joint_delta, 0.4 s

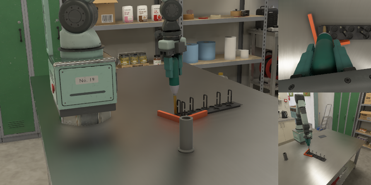R joints 22 26 5 139 -3 13 52, 311 -125 166, 5 1 -100, 92 39 5, 36. Camera -203 -1332 449, 29 92 -26, 95 -31 -3

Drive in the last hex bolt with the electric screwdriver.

R547503533494509510474490
